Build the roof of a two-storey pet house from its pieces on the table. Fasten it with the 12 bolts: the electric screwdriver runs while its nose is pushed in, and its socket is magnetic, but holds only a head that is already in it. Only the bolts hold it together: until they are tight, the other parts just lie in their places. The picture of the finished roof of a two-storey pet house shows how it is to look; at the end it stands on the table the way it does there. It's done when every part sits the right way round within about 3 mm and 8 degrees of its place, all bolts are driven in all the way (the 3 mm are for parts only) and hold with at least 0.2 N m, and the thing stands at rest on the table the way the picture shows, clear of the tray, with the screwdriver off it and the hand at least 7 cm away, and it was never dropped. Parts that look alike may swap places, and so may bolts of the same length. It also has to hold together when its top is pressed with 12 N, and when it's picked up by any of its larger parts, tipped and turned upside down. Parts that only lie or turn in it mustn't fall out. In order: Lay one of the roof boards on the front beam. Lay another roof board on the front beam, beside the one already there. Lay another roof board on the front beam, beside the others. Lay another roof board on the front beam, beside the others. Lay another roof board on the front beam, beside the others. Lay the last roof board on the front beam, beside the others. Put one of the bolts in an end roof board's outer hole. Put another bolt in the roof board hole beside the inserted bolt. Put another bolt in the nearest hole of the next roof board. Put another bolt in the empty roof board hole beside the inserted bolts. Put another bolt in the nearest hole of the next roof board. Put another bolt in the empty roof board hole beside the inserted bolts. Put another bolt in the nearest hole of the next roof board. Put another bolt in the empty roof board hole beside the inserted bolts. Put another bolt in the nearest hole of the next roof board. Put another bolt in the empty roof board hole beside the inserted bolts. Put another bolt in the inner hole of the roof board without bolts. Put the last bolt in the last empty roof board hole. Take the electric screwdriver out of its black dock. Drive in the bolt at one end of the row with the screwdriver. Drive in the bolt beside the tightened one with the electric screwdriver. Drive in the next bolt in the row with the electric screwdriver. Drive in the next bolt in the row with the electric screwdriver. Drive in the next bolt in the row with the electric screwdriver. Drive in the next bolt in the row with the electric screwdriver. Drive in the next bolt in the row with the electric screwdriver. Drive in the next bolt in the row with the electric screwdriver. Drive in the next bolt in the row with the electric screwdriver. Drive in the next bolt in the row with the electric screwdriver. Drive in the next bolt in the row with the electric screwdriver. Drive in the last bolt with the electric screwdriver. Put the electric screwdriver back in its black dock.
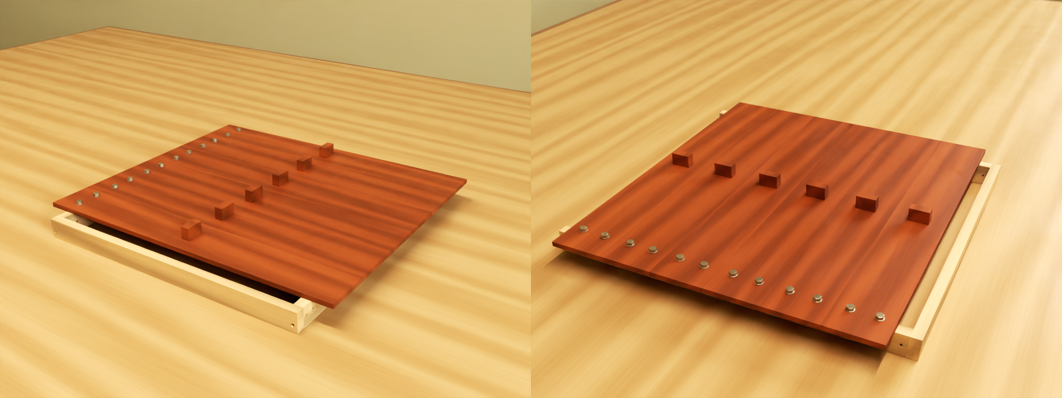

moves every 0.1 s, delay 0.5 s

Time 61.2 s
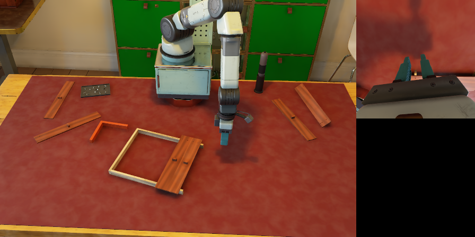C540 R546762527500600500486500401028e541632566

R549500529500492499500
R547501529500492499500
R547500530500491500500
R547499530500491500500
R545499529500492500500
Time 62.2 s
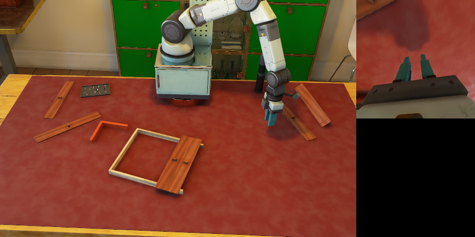C540 R600762557500600500519500402028e569637594

R533510525500497499500
R524513519
R514514512
R507513505
R503509501
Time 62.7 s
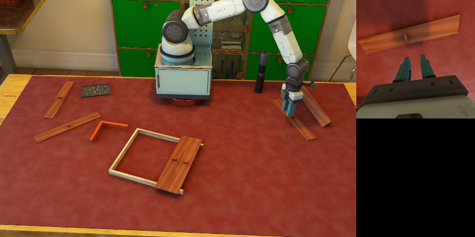C540 R624763575500600500531500405028e578644608

hold
R500500500
hold
hold
hold
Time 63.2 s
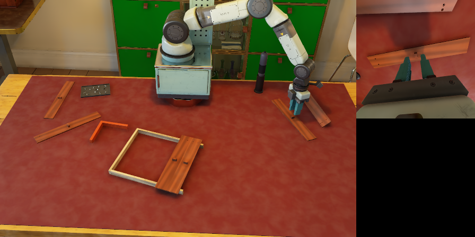C540 R633769582501600500533500405028e583653613

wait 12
R500501500500500501489
R499506500
R499511499
R499513498
R500512499
R500510500
R500508500
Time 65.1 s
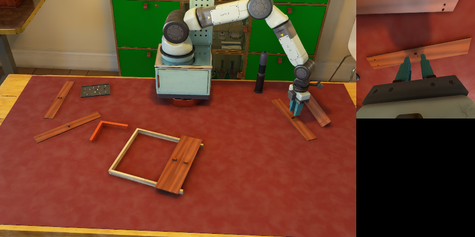C540 R633770582500600500532500405028e583654613

R500505500
R500503500
hold
hold
R500500500500499501483
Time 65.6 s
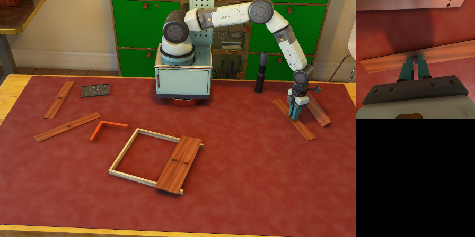C540 R633776582500600500532500405017e585658612

hold
R500500500500500500500
hold
hold
hold
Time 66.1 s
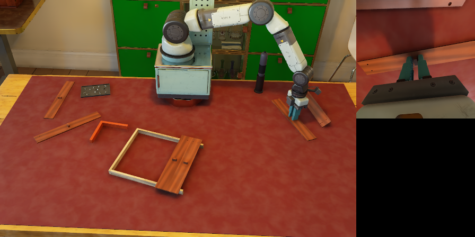C540 R633777582500600500532500405017e585659612

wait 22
R499495499
R498486498
R489480492
R476480483500501500500
R465484476501503500500
R460488473501504500500
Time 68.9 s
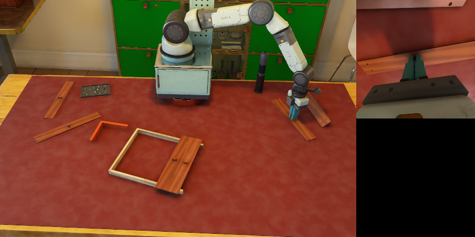C540 R633777582500600500533500406007e585660612

R457492472500505501500
R456494472500506501500
R455496471500507500500
R454497470500507500500
R454497472500507500500
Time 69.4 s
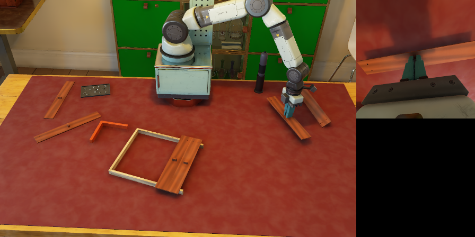C540 R621768574500600500530500405007e580649608

R452496472500508500500
R451497473500508501500
R452497473500508501500
R451497475500508500500
R450497476500507500500
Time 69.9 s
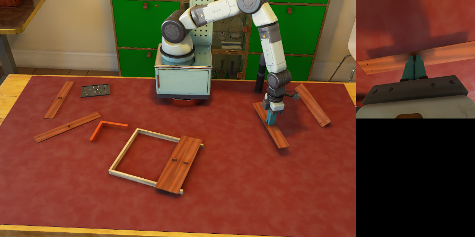C540 R600766560500600500520500402007e571639595

R450497478500507500500e468492474
R450497478500508500500
R450496479500508500500
R451496480500508500500
R451496481500507500500
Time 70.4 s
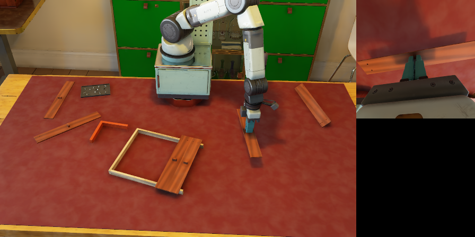C540 R571764544500600500504500400007e558634581

R449496481500507501500
R448497482500508501500
R449498484500508500500
R449499484500508500500
R451499485500507500500
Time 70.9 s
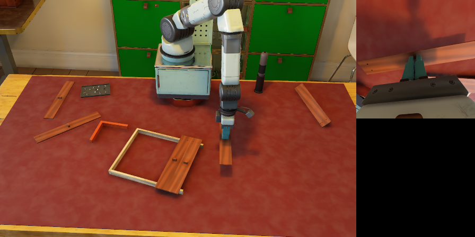C540 R548762533500600500492500400007e541630568

R448500485500507500500
R448501486500507500500
R448503487500506500500
R450504487500504500500
R458508489500502500500
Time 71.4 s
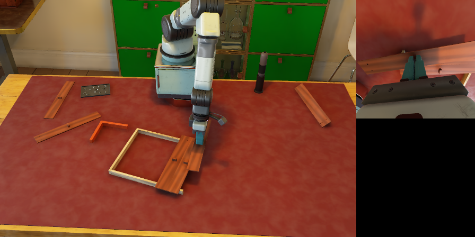C540 R518761523500600500476500403007e524629560

R467512492
R478514495
R491514498500501500500
R497510499
R499505500
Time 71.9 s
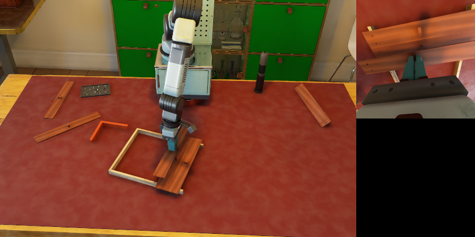C540 R493762516500600500467500406007e506632553

hold
hold
hold
hold
hold
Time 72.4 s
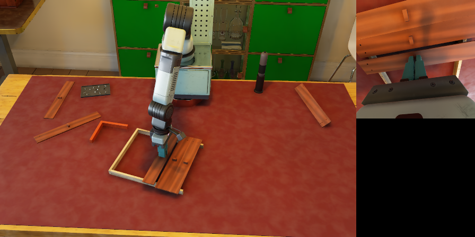C540 R483769513500600500466500406007e499638549

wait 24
R500502500
R500505501
R500506501
R501505500
R502503499
R502502499
R501502499
R501501499
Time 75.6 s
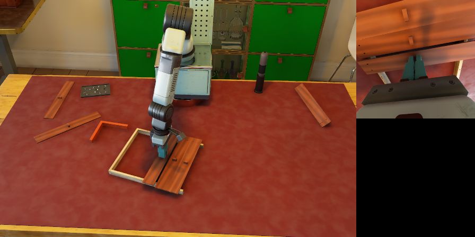C540 R483770514500600500466500406007e499639548

R501501500
R501502500
hold
R500502500
R500502500500500500500
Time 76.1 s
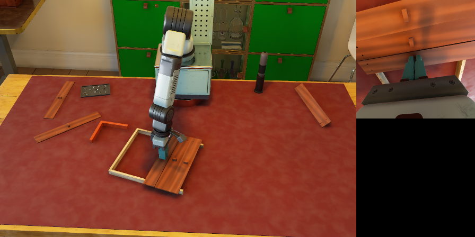C540 R483772514500600500466500406007e499641547

hold
hold
hold
hold
hold
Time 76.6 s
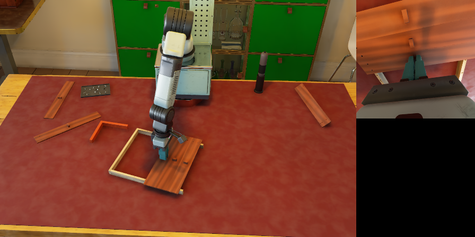C540 R484772513500600500466500406007e499641547

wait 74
R500502500500500500515
R500502500500500500513
hold
hold
R500499501500500500508
R499490501
R495481500500499500500
R483477502500497500500
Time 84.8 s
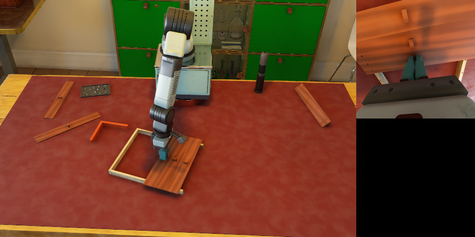C540 R484772513500600500466500406008e500641547

R470480505500493500500
R458487509500485500500
R451492512500477500500e455492510
R448496514500471500500
R449498514500467500500
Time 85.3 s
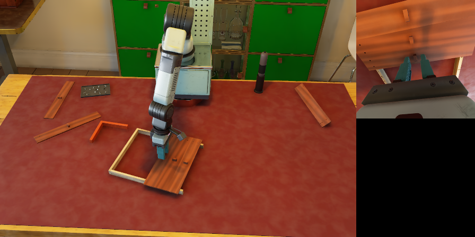C540 R482768514500600500467500406028e500638549

R449498515500465500500
R449499516500465500500
R450500518500465500500
R454500519500466500500
R453499521500465500500
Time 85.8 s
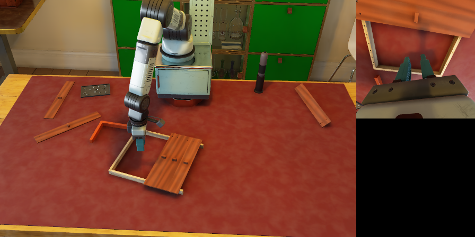C540 R461762518500600500499500400028e481633554

R455499522500466500500
R455499524500466500500
R456500526500465500500
R456501526500465500500
R456501527500465500500
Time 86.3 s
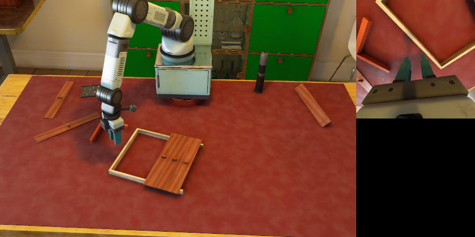C540 R434762527499600500559500420028e457633564

R459500528500466500500
R459499529500466500500
R458499530500466500500
R457501532500466500500
R458503534500470500500
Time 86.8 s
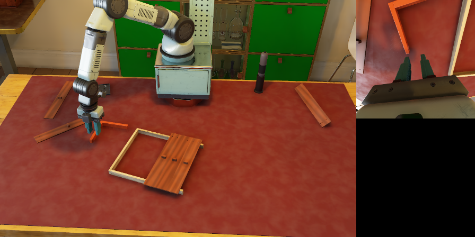C540 R410762540499600499596500472028e437636579

R461506533500476500500
R470510527500485501500
R477515522500491501500
R487516511
R495515505500499500500
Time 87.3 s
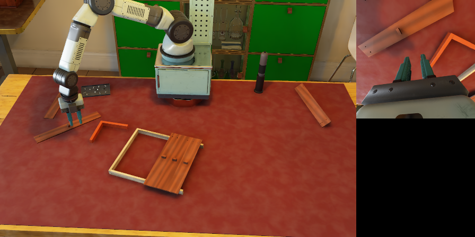C540 R385762558500600499592500540028e422642598

R499509501
hold
R500500500
hold
hold
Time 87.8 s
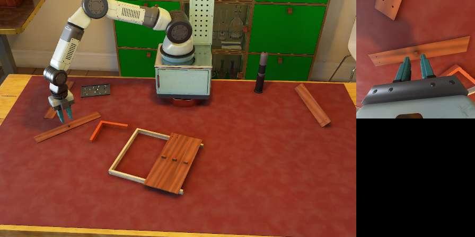C540 R372768569499600499582501558028e414651609

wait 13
R500500500500500500489
R501504500
R502510500
R502513500
R501513501
R500510501
R499508500
R499505499
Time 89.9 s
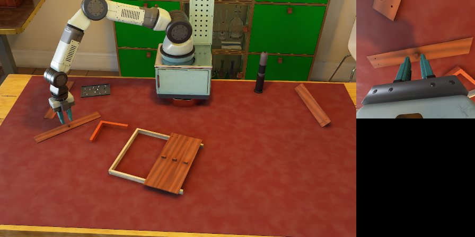C540 R372770569499600499582501558020e414653609

R500504499
R500502500501500500500
hold
hold
R500500500500500500483
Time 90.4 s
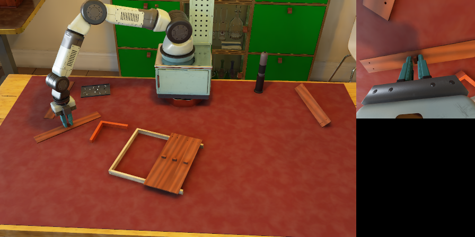C540 R372776569499600499582501558017e412657608

hold
hold
hold
hold
hold
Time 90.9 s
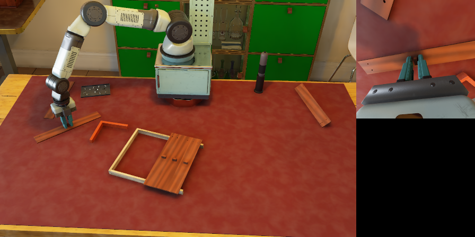C540 R372777569499600500582500558017e412658607

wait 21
R500497500
R501489498e501493505
R505480494500502500500
R515474485500506499500
R525473475500512499500
R531478471500519500500
R532485473500524500500
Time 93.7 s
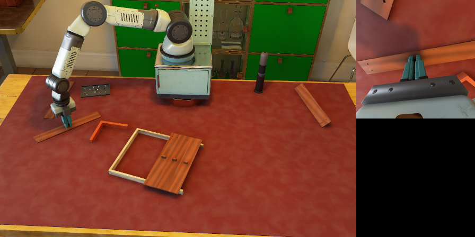C540 R372777569500600500582500558007e412658607

R531489475500527500500
R530492476500528500500
R529493477500527500500
R528494478500527500500
R530494478500527500500
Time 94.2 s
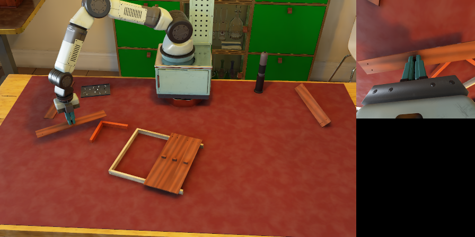C540 R382765560500600500590500543007e418647602

R531495478500527500500
R530495481500527500500
R531495481500527500500
R531495482500527500500
R532497482500527500500
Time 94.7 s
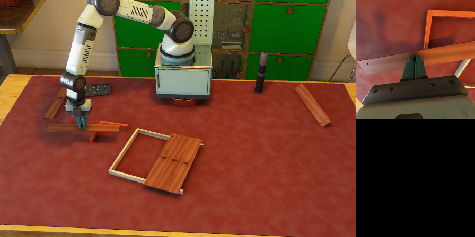C540 R398760548500600500600500494007e429638588

R533497482500528500500
R534496484500527500500
R536498485500527500500
R536500485500527500500
R535500486500527500500
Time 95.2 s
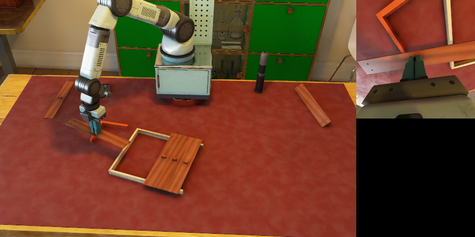C540 R414758537500600500584500446007e442633576

R534500488500527500500
R534500488500527500500
R536501488500527500500
R537502489500527500500
R537504490500526500500
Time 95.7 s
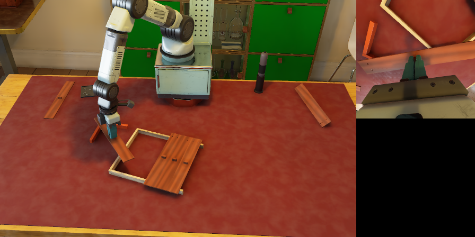C540 R433757528500600500547500412007e458630566

R541508490500524500500
R544512491500521500500
R535516494500513500500
R525519495500507500500
R511518498
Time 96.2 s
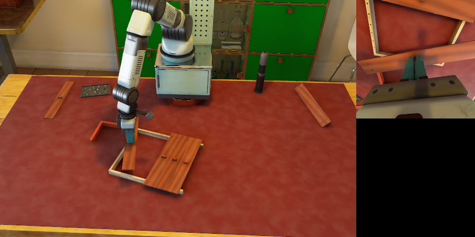C540 R452757522500600500498500400007e475629558

R504515499
R500508500
hold
R500500500
R500500500500501500500
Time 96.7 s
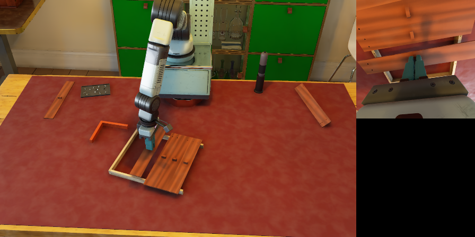C540 R471764518500600500467500406007e490634552

hold
hold
hold
hold
hold
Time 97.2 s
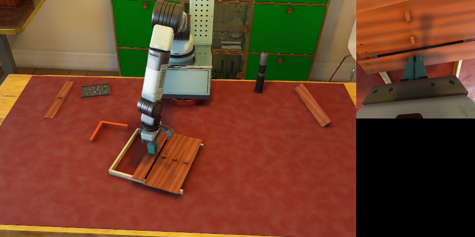C540 R472768518500600500466500406007e490637550

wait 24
R500502500
R500505500501500499500
R500507500
R500506500
R501504499
R501502499
R501501499
R501501499
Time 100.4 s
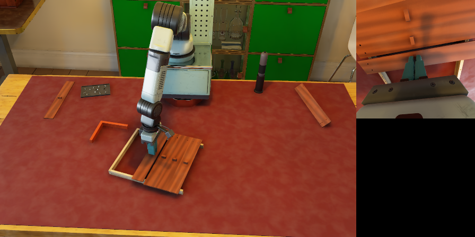C540 R472770518501600501466501406007e489638550

R501501499
R501502500
R500502500
R500502500
R500502500
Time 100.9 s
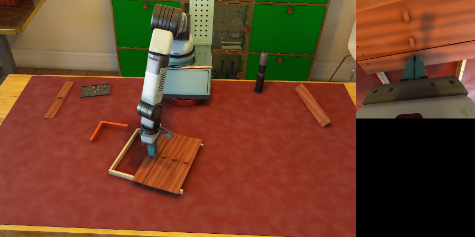C540 R472771518501600501466501406007e489639549

hold
hold
hold
hold
hold
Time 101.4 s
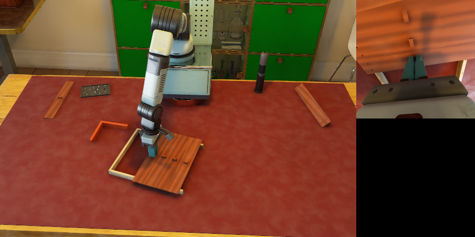C540 R473772517501600501466501406007e489640548

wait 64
R500501500500500500514
R500501500500500500513
hold
hold
R499500500500500500508
R499493500
R497484501
R489480506
R478481513
R466485520500499500500
R457489524e463487517
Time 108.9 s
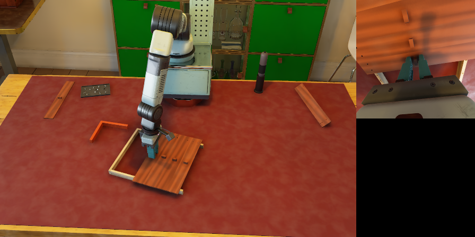C540 R473773518501600501466501406020e489640548

R454494527500498500500
R455497527500498500500
R454499529500498500500
R456500529500498500500
R455500531500497500500
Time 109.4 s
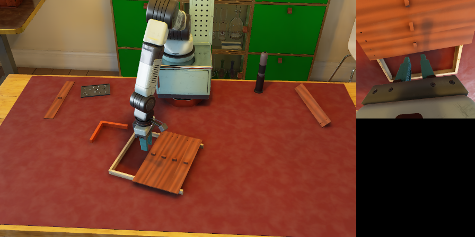C540 R466764521501600501466501406028e484633554

R457500530500497500500
R456499531500498500500
R458499532500498500500
R458499534500498501500
R457500536500497501500
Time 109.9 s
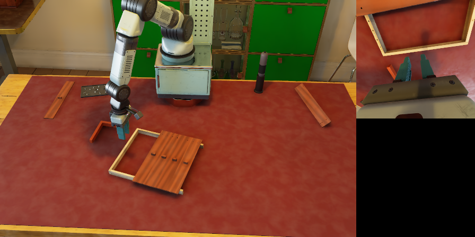C540 R439762537500600500470500405028e463630563

R459501534500497500500
R458501534500498500500
R461500534500498500500
R461499536500497500500
R462497536500497501500
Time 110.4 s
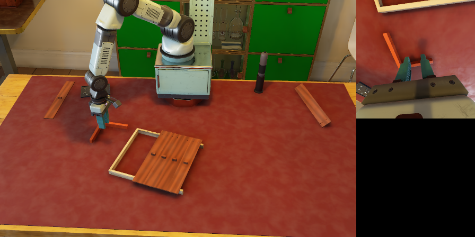C540 R418762552500600500474500404028e446630575

R462497536500498501500
R462498538500498500500
R464500539500498500500
R463501541500497500500
R463501541500497500500
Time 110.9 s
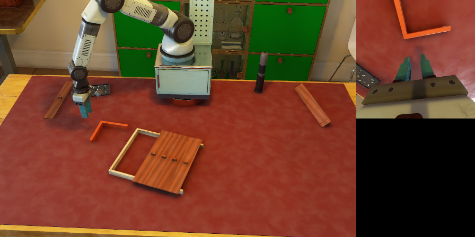C540 R394762573500600500479500402028e432633589

R463502543500498500500
R465503541500498501500
R466504541
R468507540500499500500
R474511534500499500500
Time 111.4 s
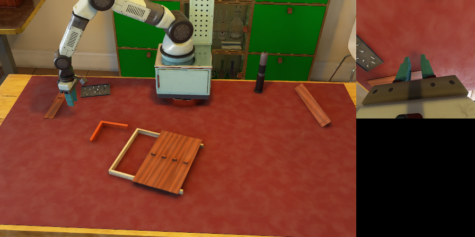C540 R376761591500600500483500401028e422638604

R481514525
R488514515
R494514508
R498509502
hold
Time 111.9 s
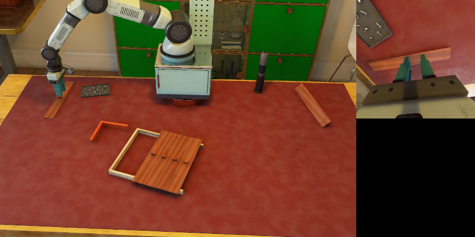C540 R355763615500600500487500401028e414648619

hold
R500500500
hold
hold
hold
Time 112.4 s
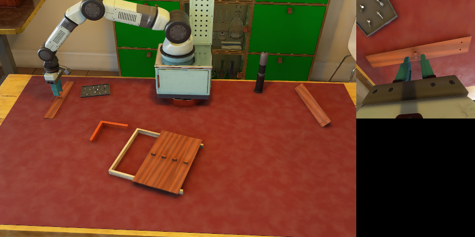C540 R349770623500600500487500401028e410657623

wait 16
R500501500500500500489
R501505499
R502510499
R502513500
R501513500
R500510500
R500508500
R501505500
